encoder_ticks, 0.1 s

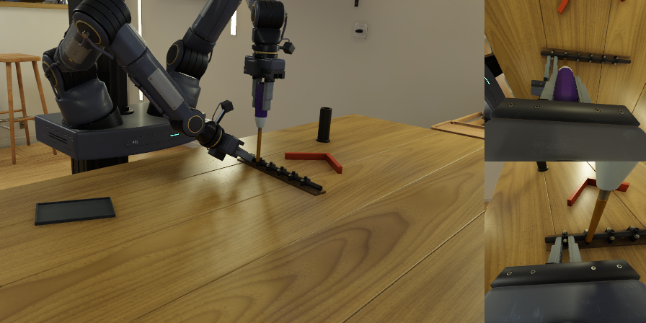R joints 4 64 22 110 102 17 1, 428 113 24, 14 84 -53, 99 -16 0, 11. L joints -11 32 11 92 -27 66 -66, 474 112 177, -1 -1 -100, 99 -16 -1, 31. Torso joints 455. Base. Camera 1265 -798 397, -65 70 -30, 72 69 5
2099,2774,2299,3298,3205,2245,2056,11,1927,2410,2170,3099,1745,2800,1294,31,455,0,0,2048

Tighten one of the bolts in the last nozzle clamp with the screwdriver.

2098,2775,2299,3297,3206,2243,2056,8,1926,2404,2172,3098,1746,2805,1292,0,455,0,0,2048
